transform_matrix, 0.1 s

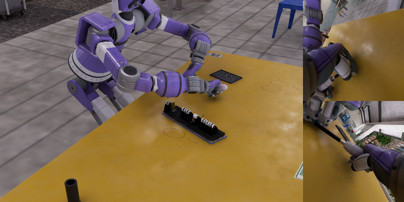R 622 43 7, 38 38 -84, 1 91 41, 0, tips 35 64 102, 20 38 67, 5 37 67, -10 35 60. L 462 58 -3, 28 -11 -95, 34 94 0, 0, tips 19 -41 105, 19 -54 107, 7 -45 63, -10 -43 56. Base. Camera 1275 -1522 905, -49 73 -48, 84 54 -3
right matrix: -0.925 0.009 0.380 0.622 0.164 0.911 0.379 0.043 -0.342 0.413 -0.844 0.007; gripper: 0.000; thumb: 0.035 0.064 0.102; index: 0.020 0.038 0.067; middle: 0.005 0.037 0.067; ring: -0.010 0.035 0.060
left matrix: -0.897 0.341 0.282 0.462 0.324 0.940 -0.107 0.058 -0.301 -0.004 -0.954 -0.003; gripper: 0.000; thumb: 0.019 -0.041 0.105; index: 0.019 -0.054 0.107; middle: 0.007 -0.045 0.063; ring: -0.010 -0.043 0.056
base: 0.000 0.000 0.000

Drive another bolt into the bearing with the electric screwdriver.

right matrix: -0.924 0.003 0.382 0.620 0.160 0.912 0.379 0.044 -0.347 0.411 -0.843 0.009; thumb: 0.034 0.065 0.101; index: 0.021 0.046 0.057; middle: 0.005 0.047 0.059; ring: -0.011 0.044 0.053
left matrix: -0.896 0.341 0.283 0.462 0.325 0.940 -0.105 0.058 -0.302 -0.002 -0.953 -0.004; thumb: 0.019 -0.045 0.103; index: 0.019 -0.051 0.106
